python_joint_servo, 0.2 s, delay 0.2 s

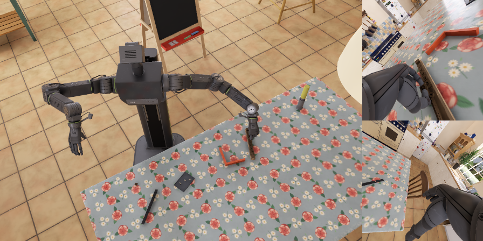R joints 126 63 -99 111 -94 81 -131, 505 -260 1196, 0 0 -100, 100 0 0, 81, tips 13 -10 103, 18 89 104, 3 89 105, -11 90 102, -24 88 86. L joints -47 49 50 69 103 -52 -62, 211 680 796, 4 0 -100, -100 -7 -4, 4, tips 15 -27 90, 15 -49 92, 6 -38 53, -8 -36 47, -18 -35 43. Torso joints 732. Base. Camera 1354 347 2513, -60 -6 -80, -1 100 -6
right.servo_j([2.197, 1.092, -1.733, 1.935, -1.642, 1.406, -2.293])
right.gripper.move(0.081)
right.move_thumb(0.013, -0.010, 0.103)
right.move_index(0.018, 0.089, 0.104)
right.move_middle(0.003, 0.089, 0.105)
right.move_ring(-0.011, 0.090, 0.102)
right.move_little(-0.024, 0.088, 0.086)
left.servo_j([-0.825, 0.850, 0.864, 1.196, 1.789, -0.906, -1.091])
left.gripper.move(0.004)
left.move_thumb(0.015, -0.027, 0.090)
left.move_index(0.015, -0.049, 0.092)
left.move_middle(0.006, -0.038, 0.053)
left.move_ring(-0.008, -0.036, 0.047)
left.move_little(-0.018, -0.035, 0.043)
torso.move(0.732)
base.move(0.000, 0.000, 0.000)

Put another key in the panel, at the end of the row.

left.servo_j([-0.812, 0.847, 0.849, 1.192, 1.786, -0.898, -1.094])
left.gripper.move(0.000)
left.move_thumb(0.015, -0.032, 0.089)
left.move_index(0.017, -0.043, 0.089)
left.move_middle(0.006, -0.037, 0.053)
left.move_ring(-0.009, -0.036, 0.047)
